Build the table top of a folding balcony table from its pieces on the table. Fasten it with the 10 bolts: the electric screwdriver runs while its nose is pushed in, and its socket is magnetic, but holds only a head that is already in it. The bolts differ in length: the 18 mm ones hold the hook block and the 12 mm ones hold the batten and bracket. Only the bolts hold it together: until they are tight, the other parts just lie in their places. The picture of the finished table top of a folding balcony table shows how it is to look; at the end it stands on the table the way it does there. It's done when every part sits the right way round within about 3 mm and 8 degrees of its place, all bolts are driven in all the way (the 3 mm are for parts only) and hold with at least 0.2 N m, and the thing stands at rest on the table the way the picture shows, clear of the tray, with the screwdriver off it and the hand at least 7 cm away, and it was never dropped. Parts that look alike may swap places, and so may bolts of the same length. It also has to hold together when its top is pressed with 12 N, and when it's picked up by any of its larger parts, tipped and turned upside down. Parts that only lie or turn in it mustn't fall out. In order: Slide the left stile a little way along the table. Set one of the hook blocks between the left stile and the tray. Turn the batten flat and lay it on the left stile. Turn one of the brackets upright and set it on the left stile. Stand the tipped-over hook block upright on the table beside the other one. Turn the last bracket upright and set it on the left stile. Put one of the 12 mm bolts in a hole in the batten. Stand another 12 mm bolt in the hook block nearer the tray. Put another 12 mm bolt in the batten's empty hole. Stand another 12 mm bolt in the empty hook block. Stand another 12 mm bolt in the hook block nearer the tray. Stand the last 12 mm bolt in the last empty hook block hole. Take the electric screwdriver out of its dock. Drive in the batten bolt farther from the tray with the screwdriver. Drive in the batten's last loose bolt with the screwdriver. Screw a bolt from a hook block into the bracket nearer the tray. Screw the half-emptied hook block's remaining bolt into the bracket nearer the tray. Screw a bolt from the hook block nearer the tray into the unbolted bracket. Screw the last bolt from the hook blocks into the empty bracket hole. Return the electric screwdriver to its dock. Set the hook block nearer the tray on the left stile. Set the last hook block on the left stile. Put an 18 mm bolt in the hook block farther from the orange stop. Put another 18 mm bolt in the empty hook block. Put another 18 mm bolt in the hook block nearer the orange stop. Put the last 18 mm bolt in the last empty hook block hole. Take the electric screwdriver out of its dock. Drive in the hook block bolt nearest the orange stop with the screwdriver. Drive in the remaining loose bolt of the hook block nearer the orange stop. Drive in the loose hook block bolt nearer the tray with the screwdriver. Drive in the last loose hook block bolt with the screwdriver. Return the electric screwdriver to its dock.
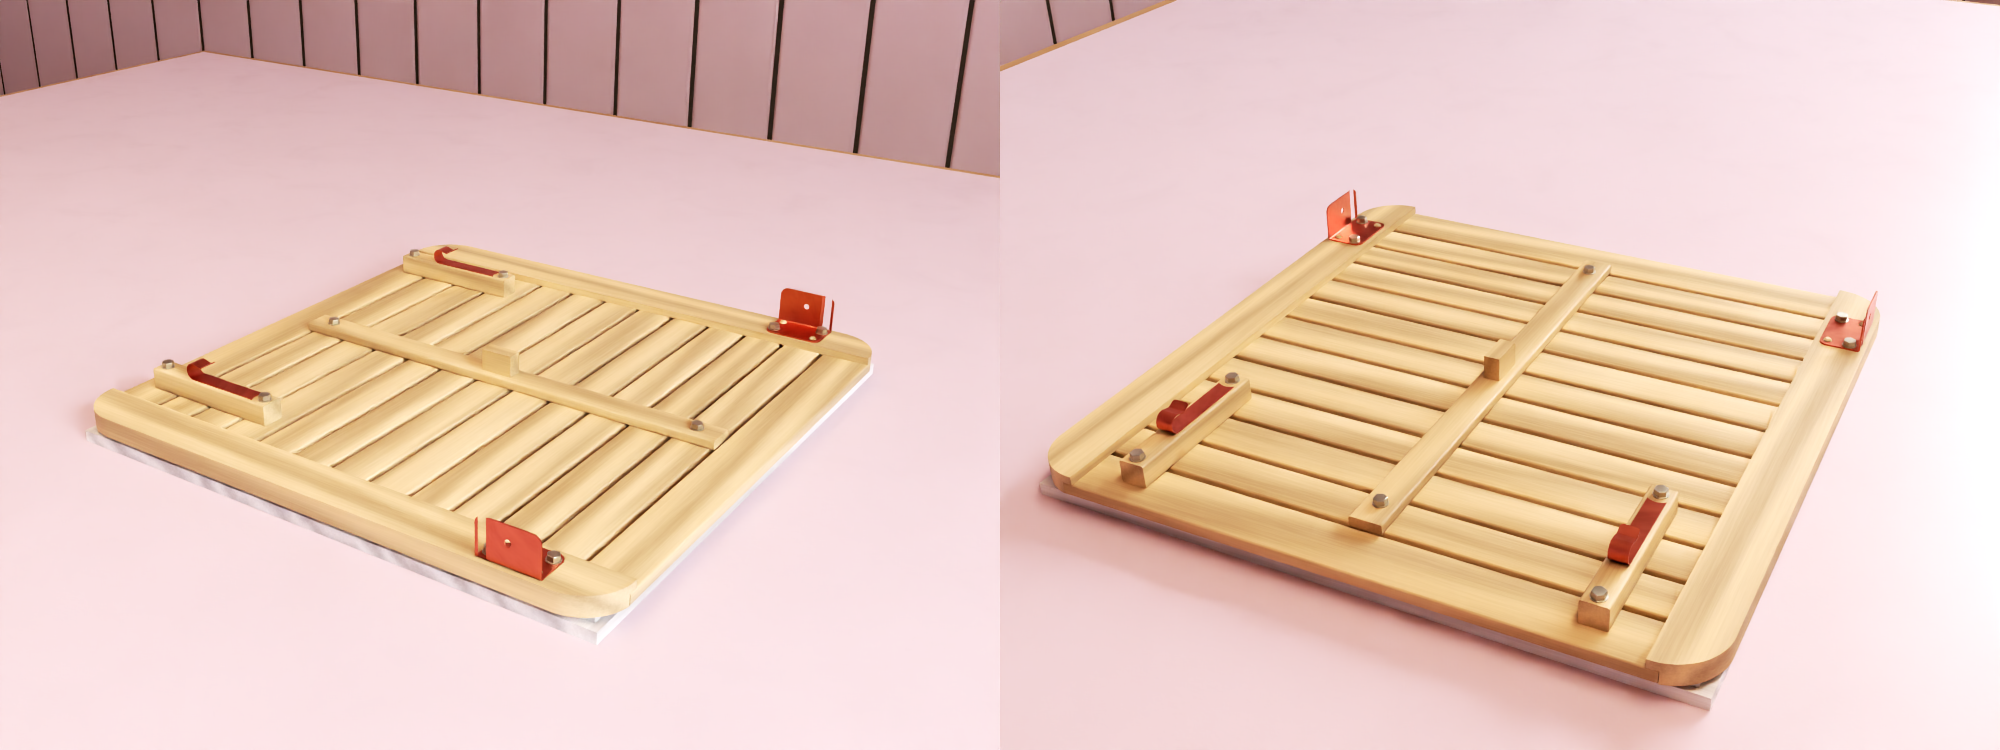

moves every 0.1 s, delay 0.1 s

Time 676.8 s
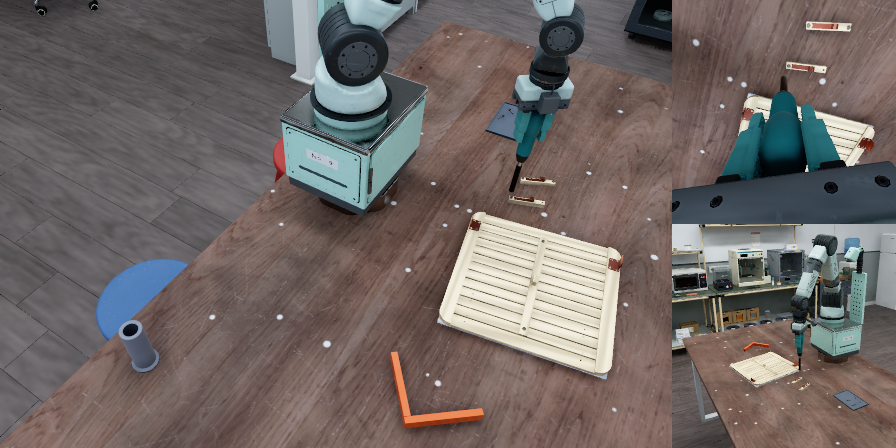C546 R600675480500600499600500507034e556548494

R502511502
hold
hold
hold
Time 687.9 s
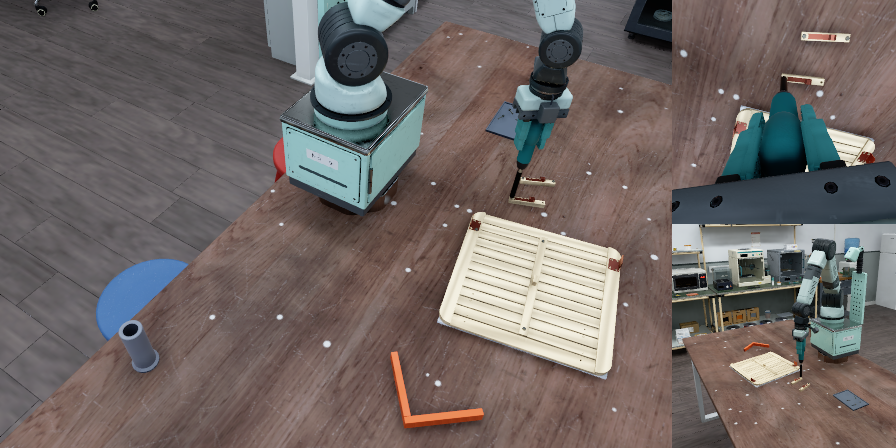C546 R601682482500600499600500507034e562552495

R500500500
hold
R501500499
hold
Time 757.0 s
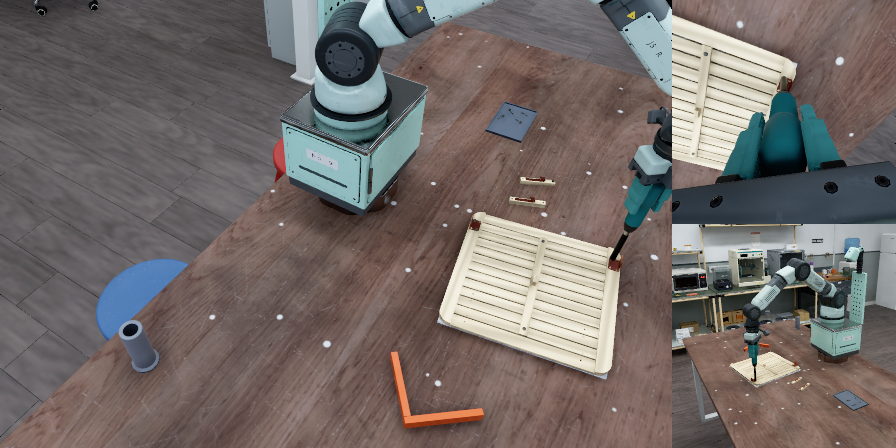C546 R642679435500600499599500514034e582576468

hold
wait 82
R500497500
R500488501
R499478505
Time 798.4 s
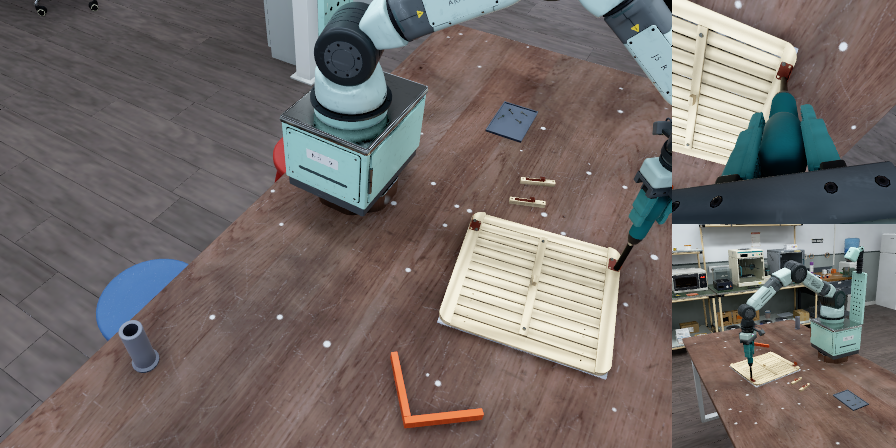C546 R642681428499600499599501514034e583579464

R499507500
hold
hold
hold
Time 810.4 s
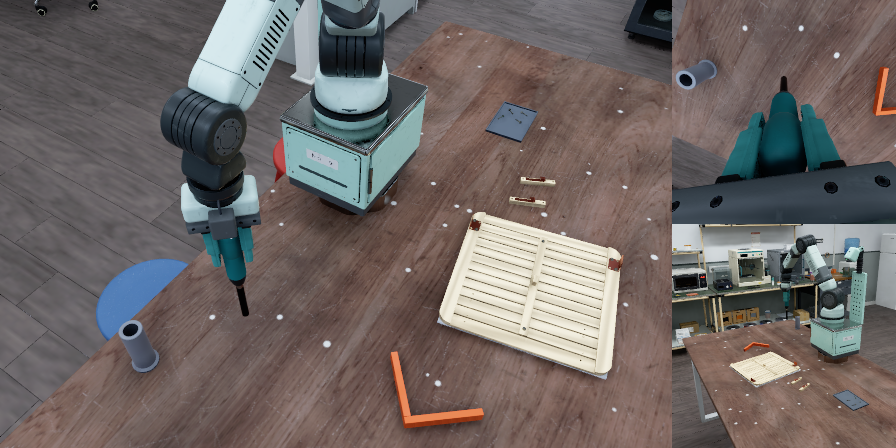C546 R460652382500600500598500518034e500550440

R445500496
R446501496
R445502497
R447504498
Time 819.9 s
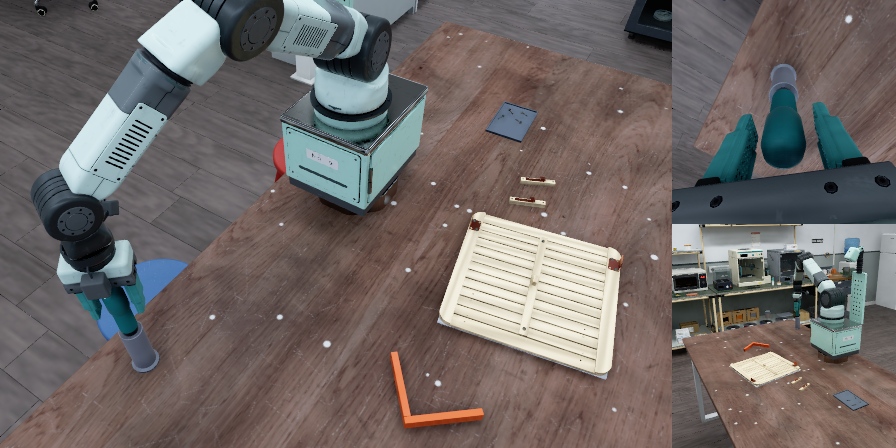C546 R415679380500600500598500518056e469577423

R520456493500501500500
R532463489
R542471487500501500500
R548478487501502500504
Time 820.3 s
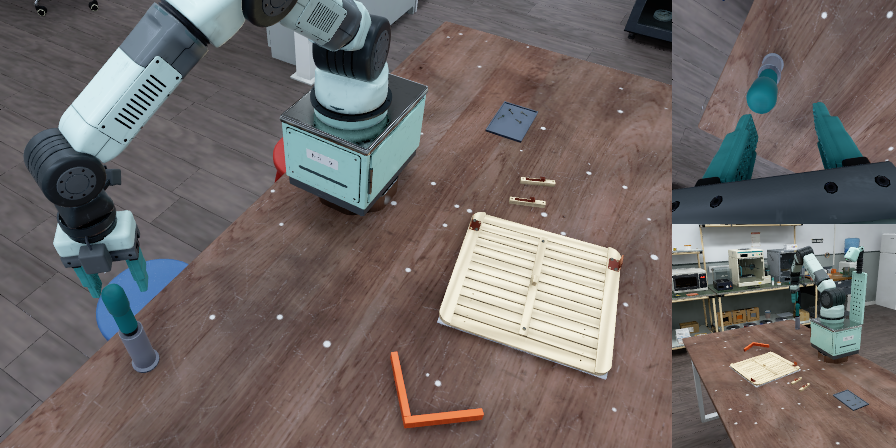C546 R423661377500600499599500517056e477567427

R550484488
R553486489500502500500
R553489492500502500500
R554492494500502499503
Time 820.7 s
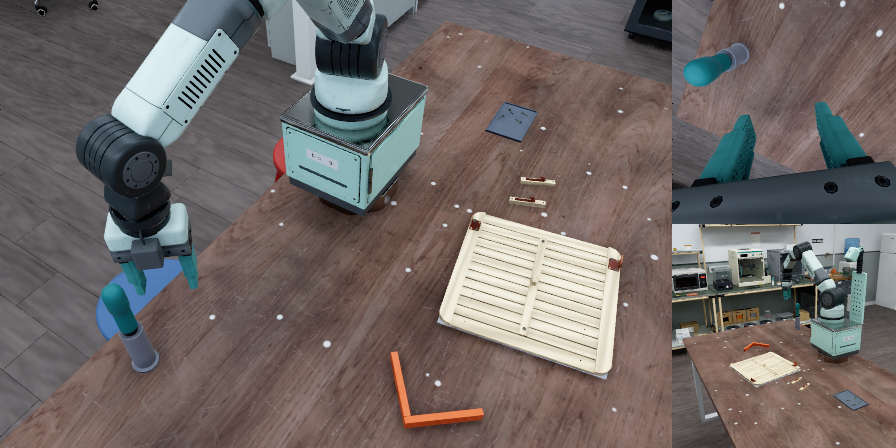C546 R444653372500600500599500514060e491559429

R553494497500502499500
R555496499
R554497502500502500500
R556498503501502500505
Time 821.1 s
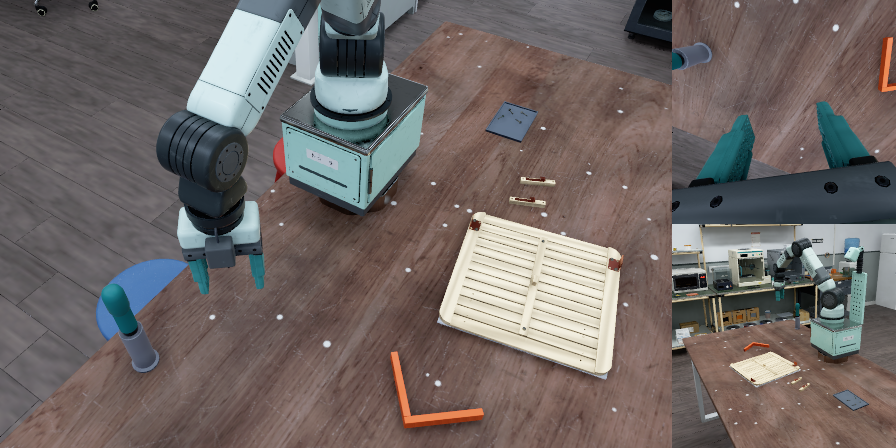C546 R468651370500600500599500512063e503554434

R553499505501502500500
R554499507
R555500509500502499500
R555501511500502499504
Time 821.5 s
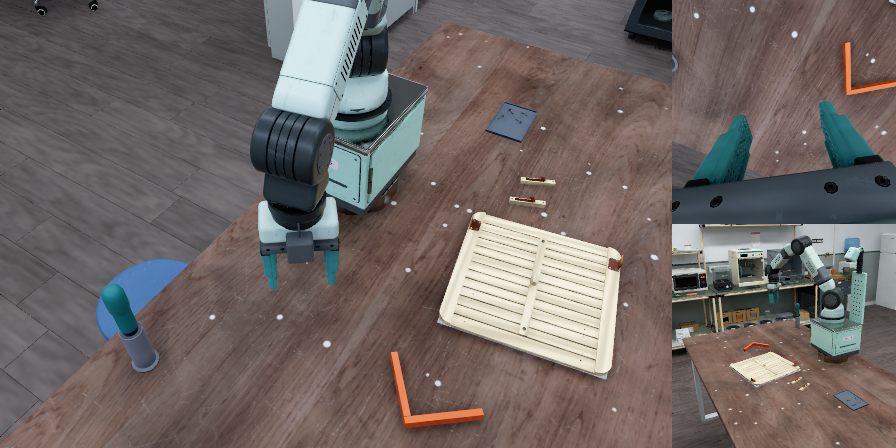C546 R492650372499600500600501509068e513550439

R553501513500502500500
R554501516
R551502517500502500500
R552503519500502499504
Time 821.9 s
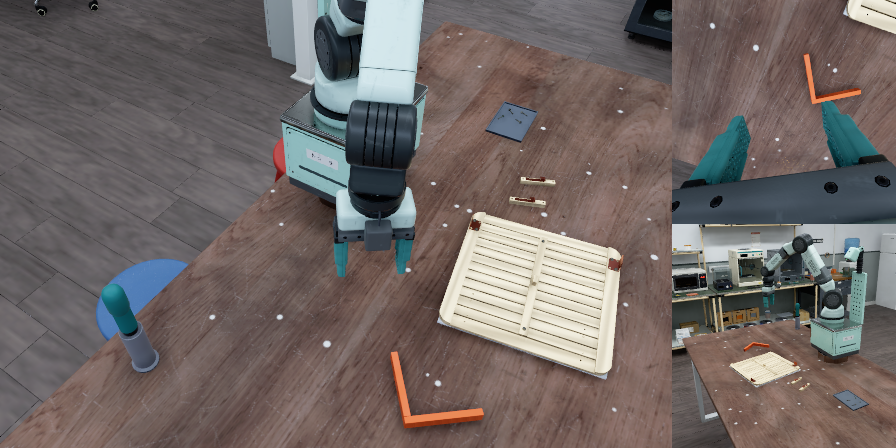C546 R515650377499600500600501506072e522547446

R551503521
R550504523500501500500
R549505526501502500500
R548505527501502500505
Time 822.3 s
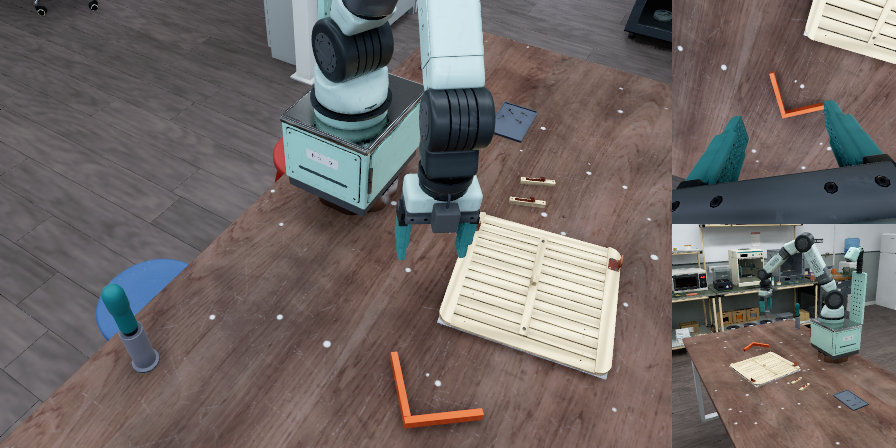C546 R538652386500600500600500504076e529545452

R546505528500502500500
R546506531500502499500
R544507532500502499500
R542508533500502500504
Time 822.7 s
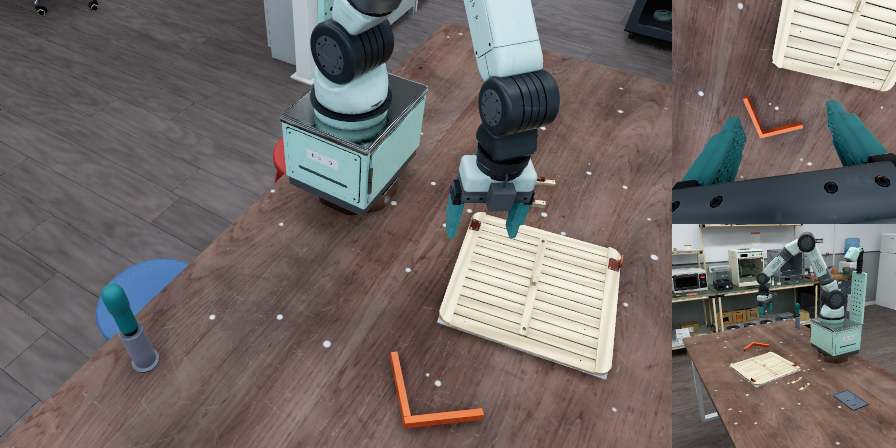C546 R558654399500600500600500500081e535545458

R541509535
R540509536500501500500
R538509537501502499500
R538510540501502499505
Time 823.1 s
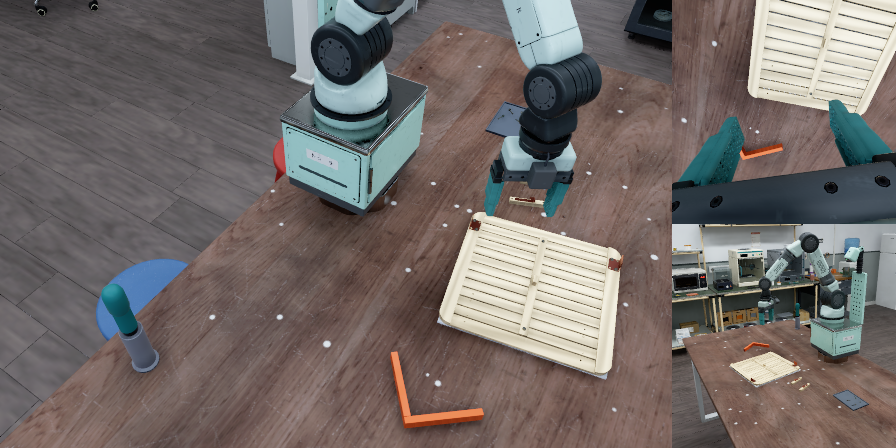C546 R576658413499600500600501498085e542545464

R535511540500502500500
R533512541500502500500
R532512542500502500500
R530512543500502500504
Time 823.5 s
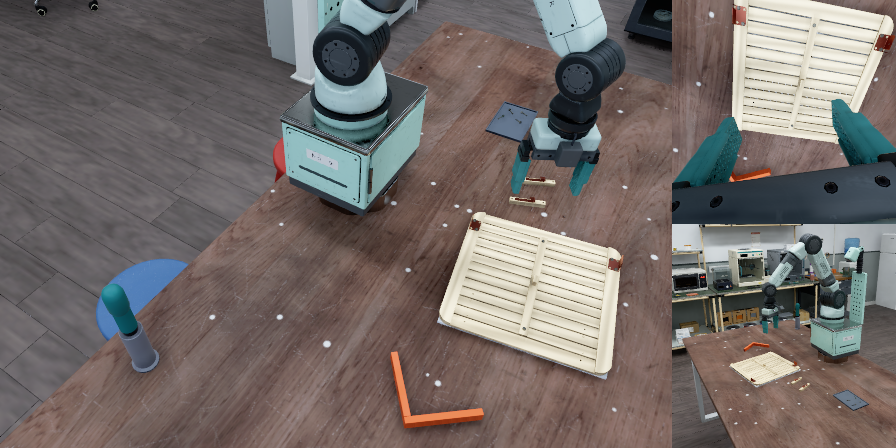C546 R592663431500600500600500494090e550547470

R529514545500502499500
R527515545501502499500
R523516545501502500500
R522518547500502500500
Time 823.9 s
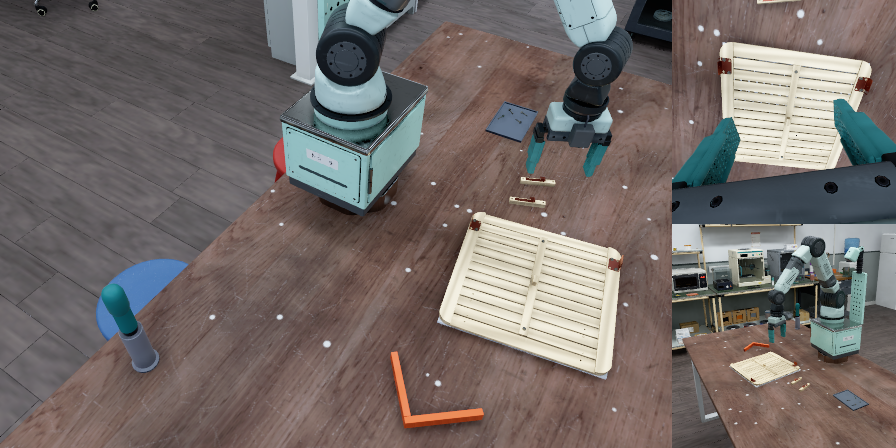C546 R605669450500600500600500491094e557550478

R519521547
R517523547500502499500
R516524546
R515526545501502500500
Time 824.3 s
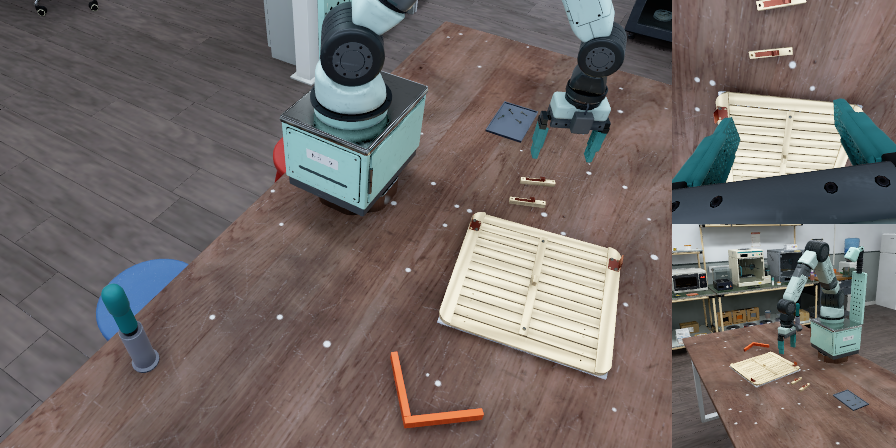C546 R614678471500600500599500488094e566555488

R512531544501502500500
R509534540
R506539533500501500500
R504543526
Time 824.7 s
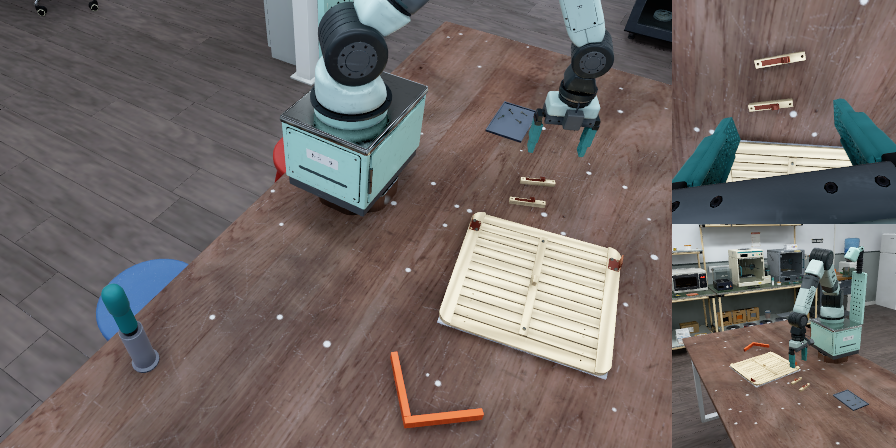C546 R619691489500600500599500486094e575564498

R501542516500501499500
R500537507
R500530501
R500523500
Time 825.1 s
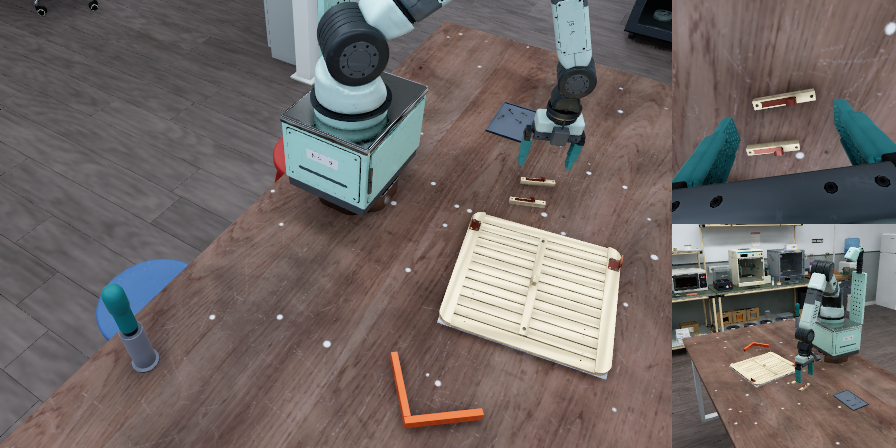C546 R620709497500600500599500485094e584577502

R501512500
hold
hold
hold
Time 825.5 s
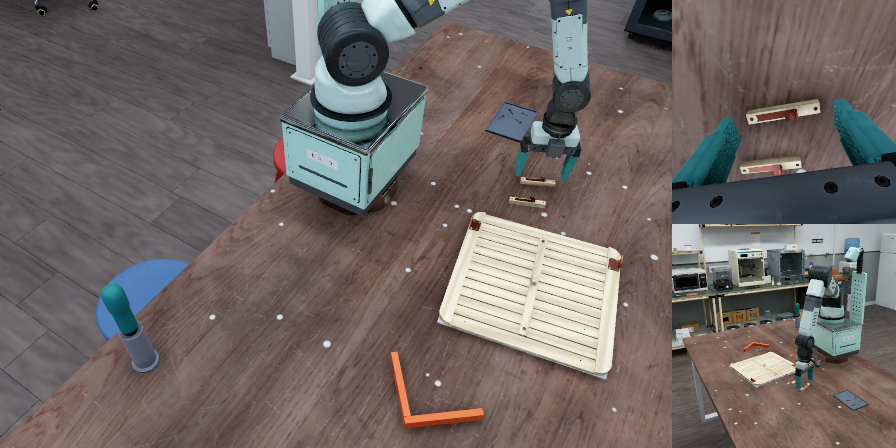C546 R621715497500600500599500485094e587582501

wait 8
R500501500500500501495
R499504500
R499507500
R499509500500501500500
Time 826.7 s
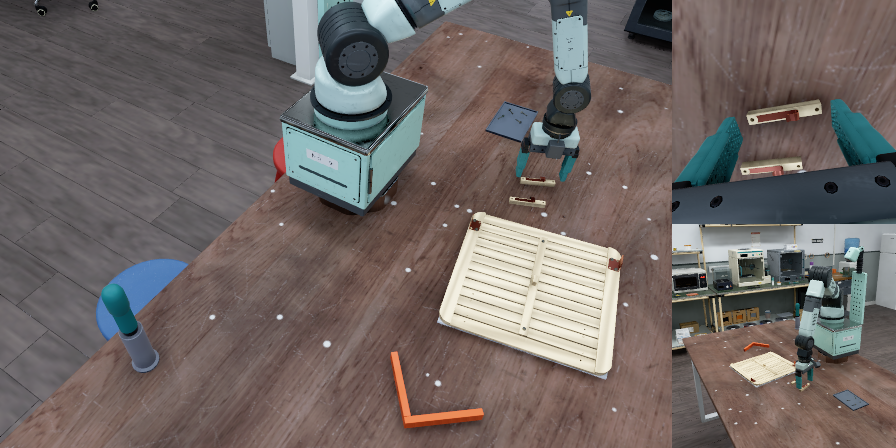C546 R620716497499600500599501485089e588582502

R500509500
R500508500
R500507500
R501506500
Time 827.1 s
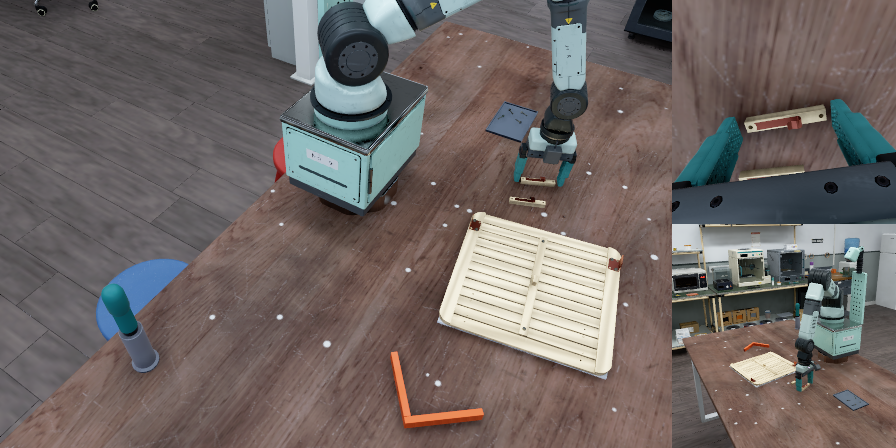C546 R620720497499600500599501484089e589585501

R501504500500500500460
R500502500500500500460
R499501500500500500460
R499500500500500500490
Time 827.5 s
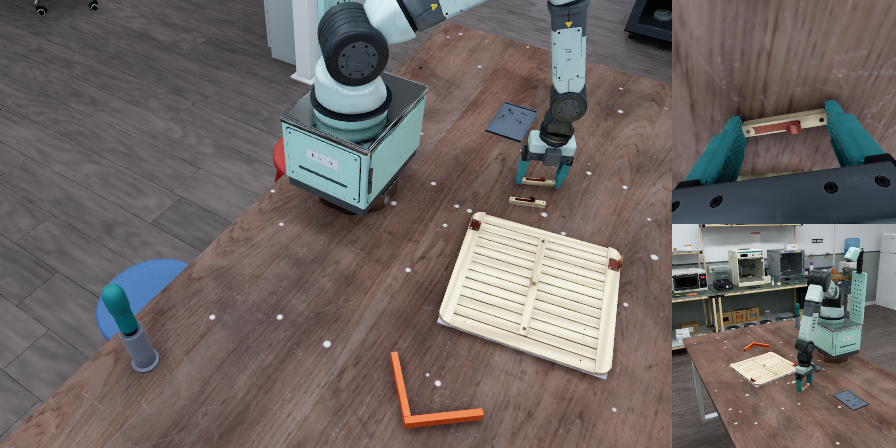C546 R620721497500600500599501484078e590587501

R499500500500500500490
R500500500500500500490
hold
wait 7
Re499501508
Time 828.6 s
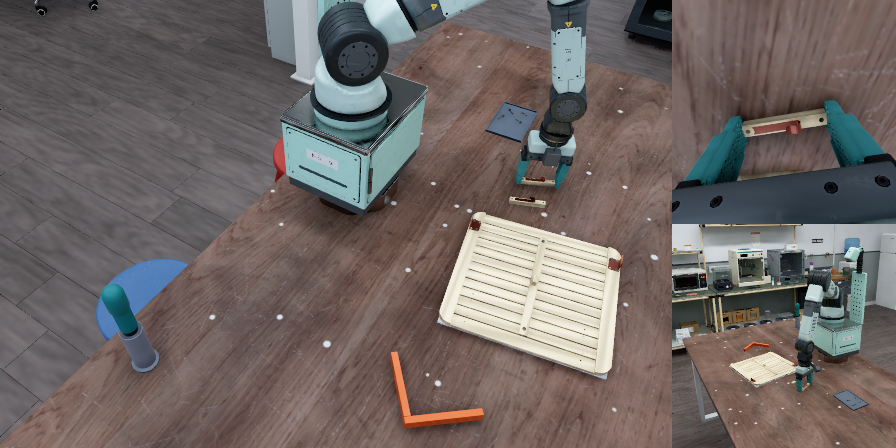C546 R620721497499600500599501484078e590587501

hold
hold
hold
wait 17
R500497499
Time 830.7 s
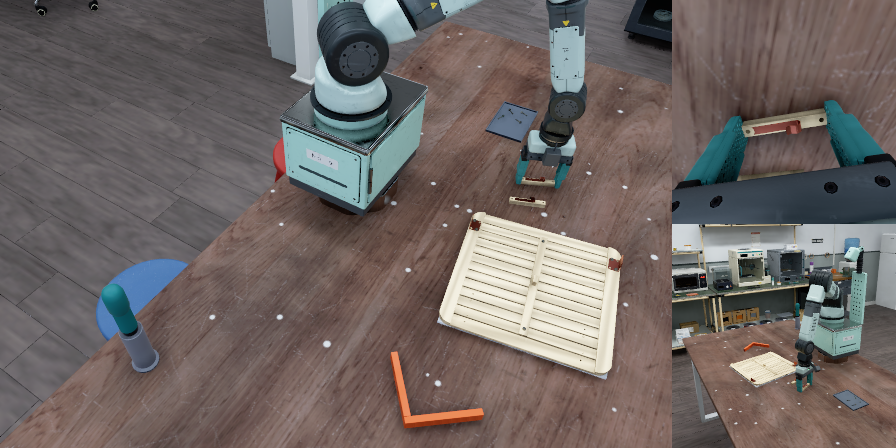C546 R620721497499600500599501484078e590587503

R500488499
R498479494500503500500
R494474482500510500500
R489474469500516500500
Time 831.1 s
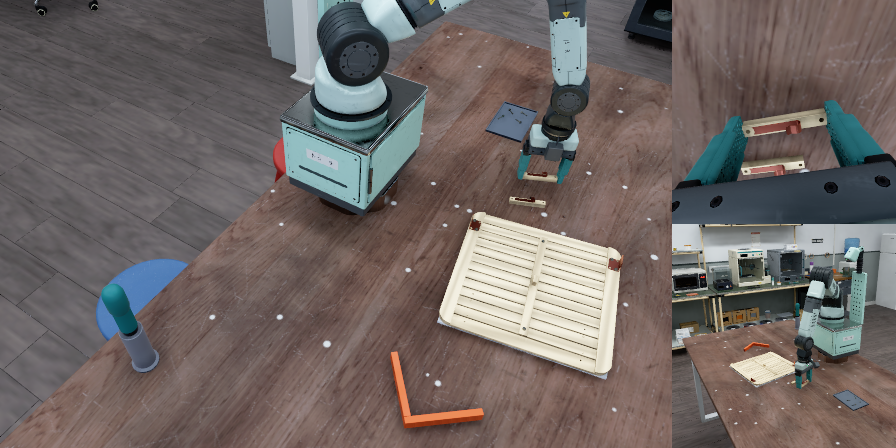C546 R619715495500600500598500480078e588583503

R485478462500519500500
R483484458500521501500
R482488456500523501500
R481490457500523500500
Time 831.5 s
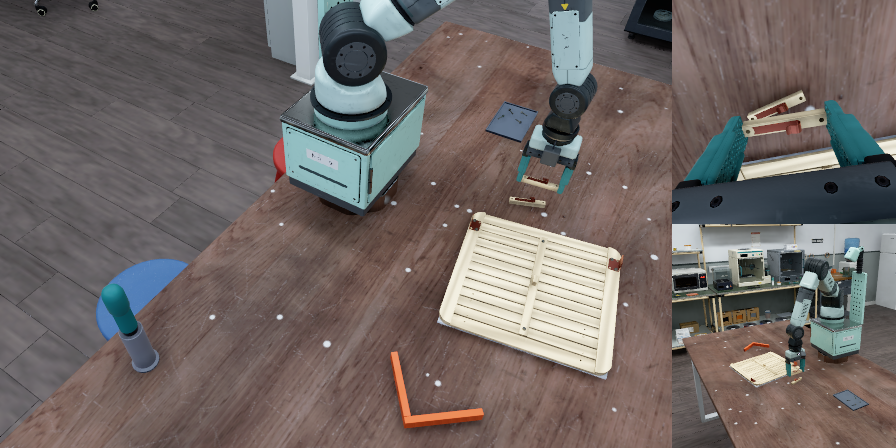C546 R613706478499600501588501452078e583574494

R479491456500523500500
R478493457500523500500
R477494457500523500500
R477496459500522501500
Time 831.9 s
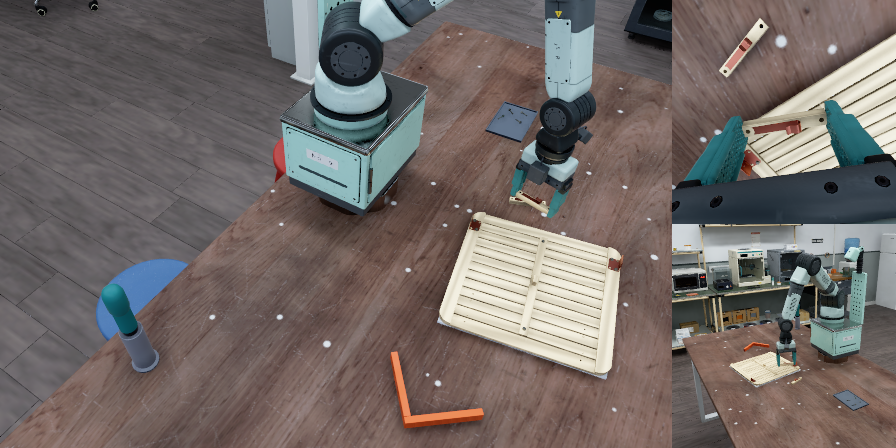C546 R604703459500600501566501425078e580569482

R475498458500523501500
R474499458499524500500
R473499460499523500500
R473500461500523500500
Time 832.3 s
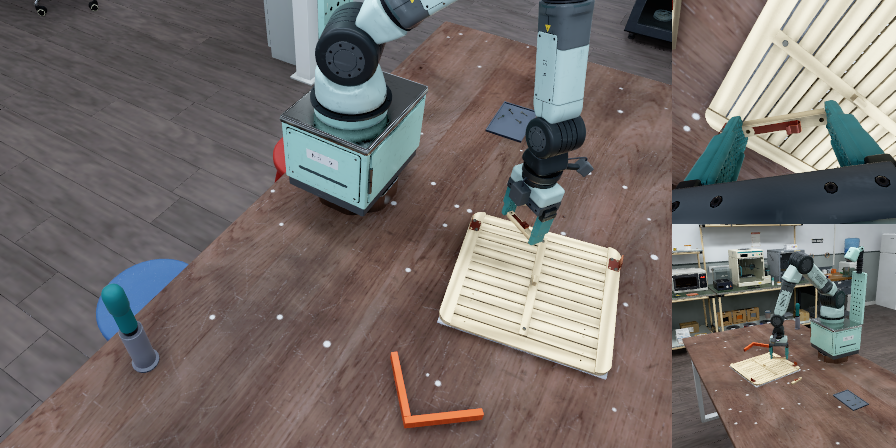C546 R592702441500600501536501407078e576568470

R472502461500523500500
R471504461500524500500
R472505463500523500500
R471507463500522500500e488507468
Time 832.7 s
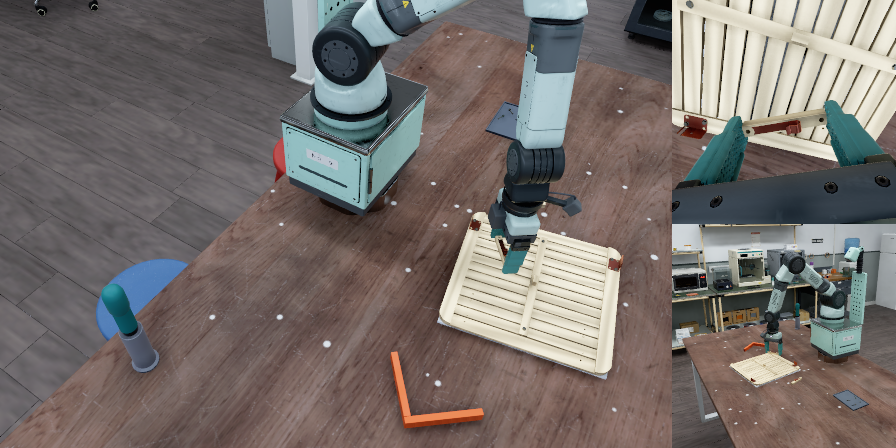C546 R580703425500600501501501400078e572569457

R470510465500522500500
R473513470500520500500
R477517475500517500500
R485519483500512500500
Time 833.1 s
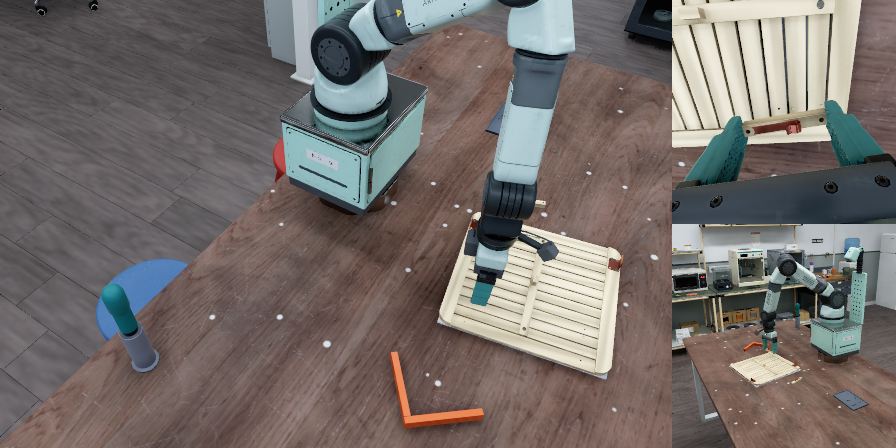C546 R568708410501600501469501405078e567573443

R491518491500507500500
R496515496
hold
R500502500
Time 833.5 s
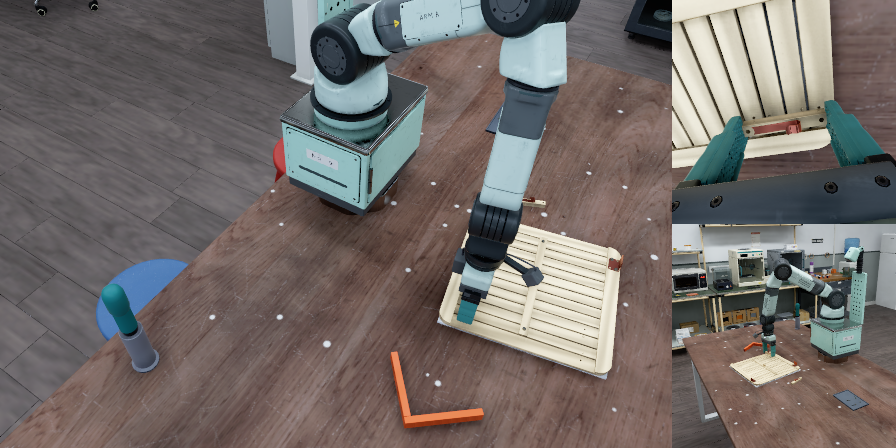C546 R564715407501600501461502408078e565579435

hold
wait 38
R501502499499501500500
R501504498
R500504498
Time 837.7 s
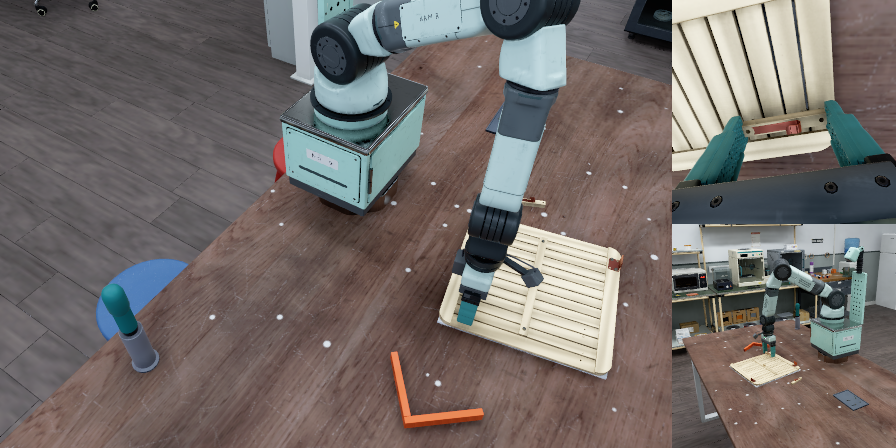C546 R565716406501600500460501408078e565580434

R500503499
R500502500
R500502500
R500502500
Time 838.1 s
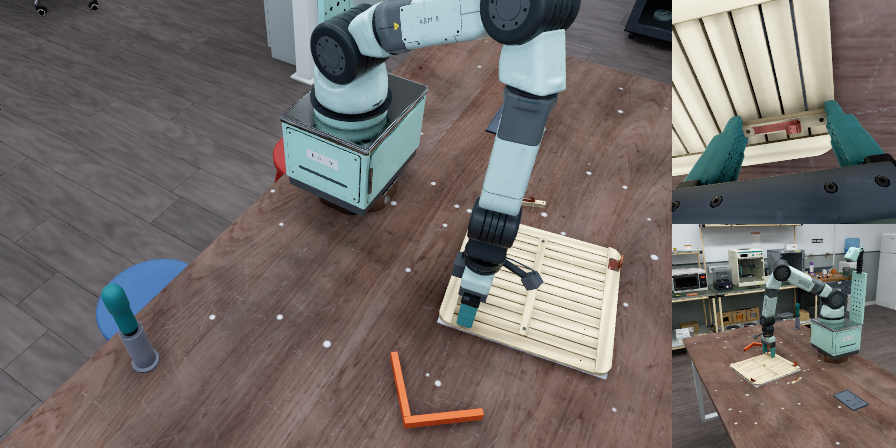C546 R565717406501600500460501408078e565581433

R500502500
R500502500
hold
R500500500
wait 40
R500500500500500500514
R500500500500500500511
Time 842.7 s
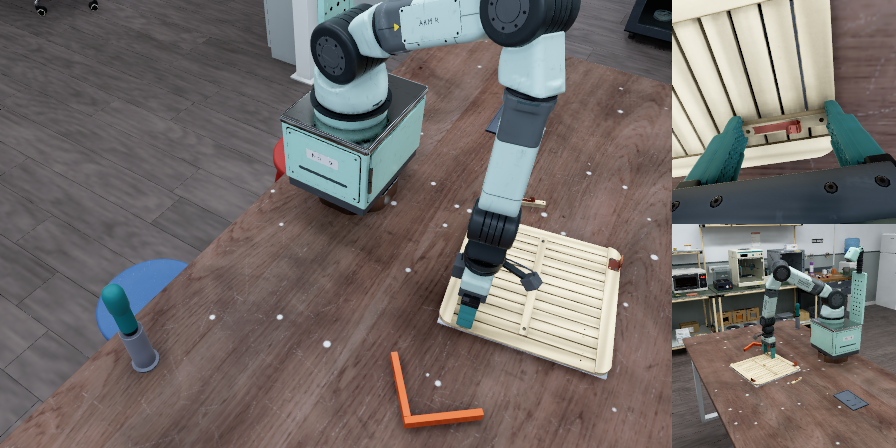C546 R565718406501600500460501408078e565582433

hold
hold
hold
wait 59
R500497500
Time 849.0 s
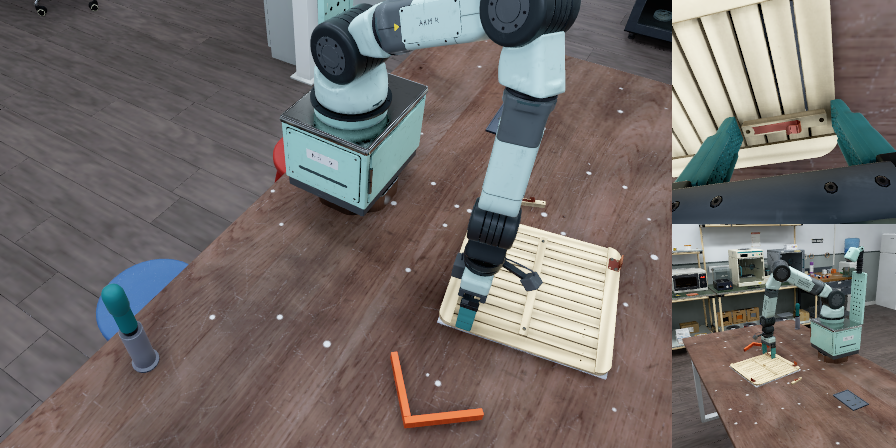C546 R565718406501600500460501408089e565582433

R502487502500499500500
R506478507500495500500
R515475516500487500500
R523477526500479500504
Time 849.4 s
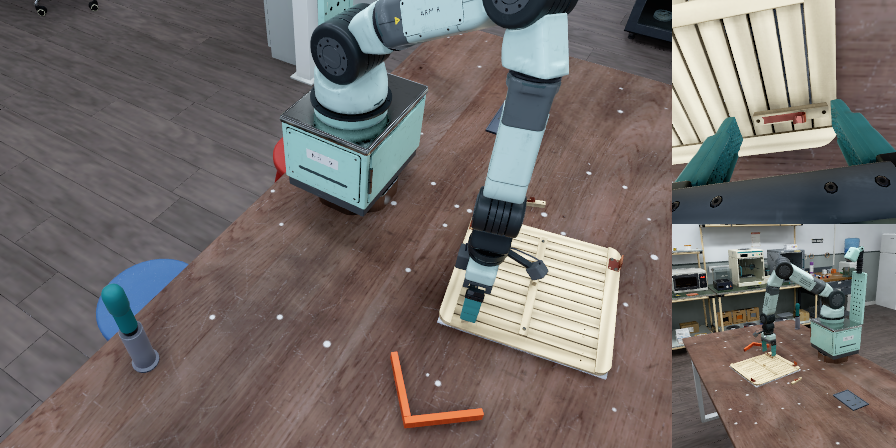C546 R566711408501600500466501406089e566578437

R527482532500475500500
R529487535500473500500
R528491536500473501500
R529493537500472500500
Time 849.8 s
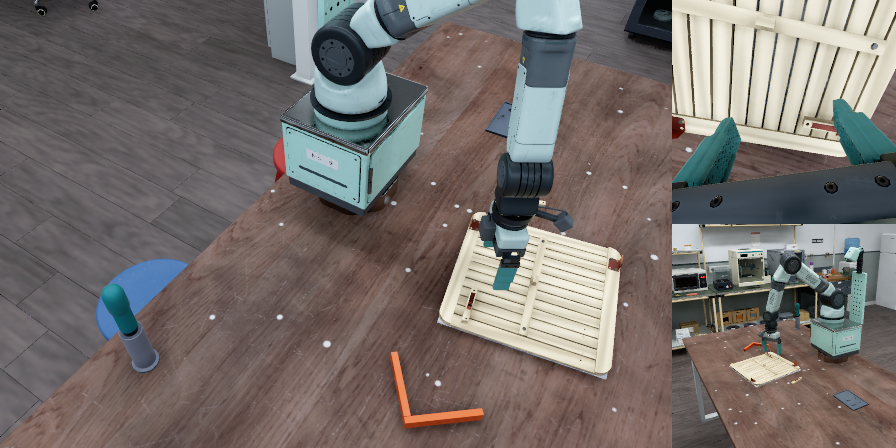C546 R578704422501600500503500400093e569570450

R527496538500473500500
R527497540500473500500
R525498540500473500500
R524500540500472500500
